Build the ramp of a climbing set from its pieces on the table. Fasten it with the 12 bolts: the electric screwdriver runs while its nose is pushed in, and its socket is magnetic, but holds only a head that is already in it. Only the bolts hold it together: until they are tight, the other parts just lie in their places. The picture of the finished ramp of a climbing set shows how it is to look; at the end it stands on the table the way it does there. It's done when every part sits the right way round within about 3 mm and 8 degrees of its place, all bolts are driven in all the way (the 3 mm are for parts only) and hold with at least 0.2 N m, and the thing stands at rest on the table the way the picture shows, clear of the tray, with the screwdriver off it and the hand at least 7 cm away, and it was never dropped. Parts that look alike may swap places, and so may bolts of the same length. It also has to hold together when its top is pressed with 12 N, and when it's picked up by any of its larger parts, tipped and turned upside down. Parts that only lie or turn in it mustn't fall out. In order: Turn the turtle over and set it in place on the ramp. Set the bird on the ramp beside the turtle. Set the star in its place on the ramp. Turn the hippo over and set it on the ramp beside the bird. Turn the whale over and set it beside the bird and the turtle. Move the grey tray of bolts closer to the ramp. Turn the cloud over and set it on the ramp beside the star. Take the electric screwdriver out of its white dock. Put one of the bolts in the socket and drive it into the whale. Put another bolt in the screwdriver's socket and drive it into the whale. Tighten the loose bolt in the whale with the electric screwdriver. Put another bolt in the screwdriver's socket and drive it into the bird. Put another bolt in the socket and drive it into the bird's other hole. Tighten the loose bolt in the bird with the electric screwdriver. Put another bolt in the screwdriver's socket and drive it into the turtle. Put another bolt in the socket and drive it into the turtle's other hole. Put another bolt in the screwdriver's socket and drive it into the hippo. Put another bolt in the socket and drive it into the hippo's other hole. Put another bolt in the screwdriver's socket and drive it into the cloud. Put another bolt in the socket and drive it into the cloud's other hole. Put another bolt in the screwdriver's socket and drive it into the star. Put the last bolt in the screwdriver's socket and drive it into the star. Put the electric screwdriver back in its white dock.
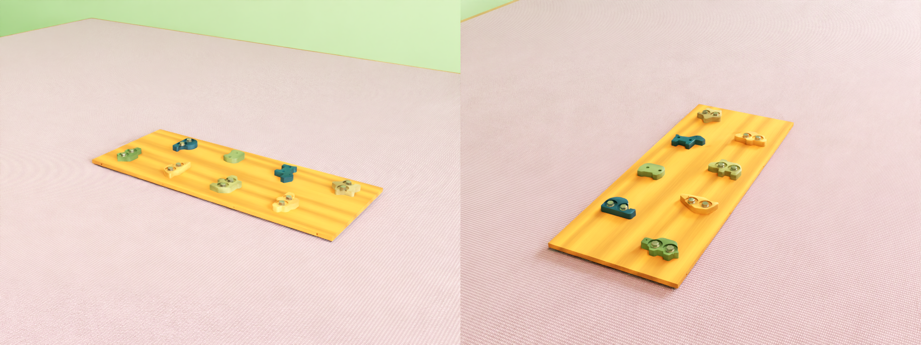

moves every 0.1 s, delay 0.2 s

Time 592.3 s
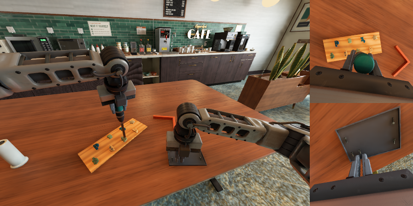C531 R524602313500600501600500492008e594559299 L463563342479591535586500550032e413515285 E490531

R500507500 L499502500
R500505500
hold
hold
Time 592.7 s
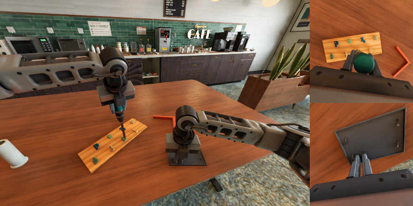C531 R523606314500600500600500494008e593561299 L463564343480592534586500550032e413516285 E490531

R500502500500499500497
hold
R500502500500500500500
hold
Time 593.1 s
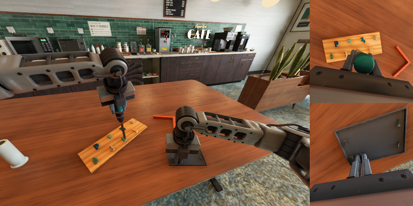C531 R523606314500600500600500495002e593561299 L463564343480592534586500550032e413516285 E490531

hold
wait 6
Re499508497 Le500506502
hold
hold
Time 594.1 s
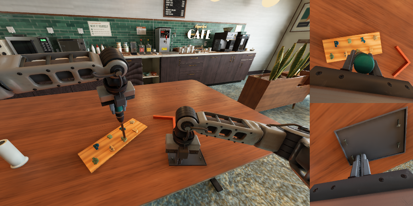C531 R523606314500600500600500495002e593561299 L463564343480592535586500550032e413516285 E490531

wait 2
R501500500
R501495500
R499488501500498501500
R490484506500488505500
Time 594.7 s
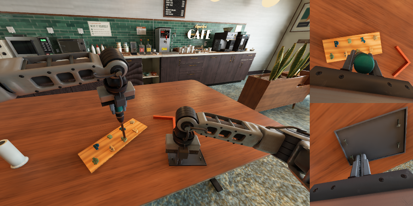C531 R523606314500600500600500495002e593563298 L463564343480592534586500550032e413518286 E490531

R480484512500477510500
R470489519500470514500
R462494525502466516500
R459498528505466516500
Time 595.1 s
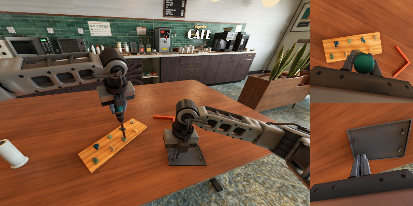C531 R519600317492600499599508513002e592561300 L463564343480592534586500550032e413518286 E490531

R458499529507466517500
R457499530509466518500
R456498530510467518500
R456497529512469518500
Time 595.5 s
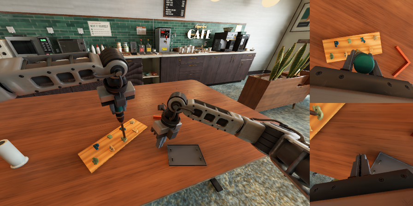C531 R502599329470595495575527561002e583562304 L463564343480592534586500550032e413518286 E490531

R456497529515470519500
R457497530517470519500
R458497530518471519500
R463498527518475518500
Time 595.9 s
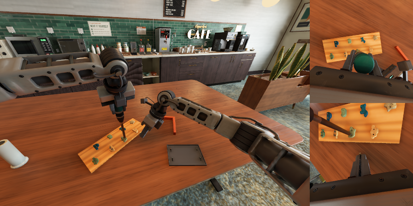C531 R482598342448585491528527592002e570564308 L463564343480592534586500550032e413518286 E490531

R470500522517480516500
R480508514511488509500
R489515507504496503500
R496515502
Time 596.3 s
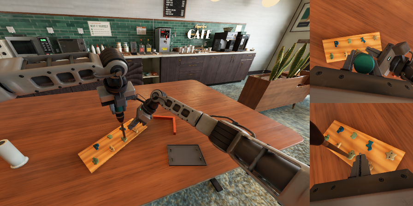C531 R466597354432572488486504599002e554565309 L463564343480592534586500550032e413518285 E490531

R500511501
R501509501
R501509500
R501508500
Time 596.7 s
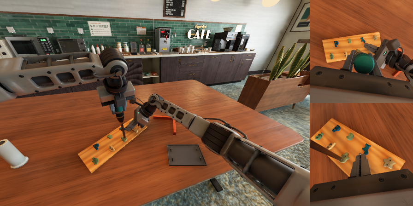C531 R464603356430570487482500598002e550566308 L463564343480592534586500550032e413518286 E490531

R502511500
R502512500 L500500501
hold
hold
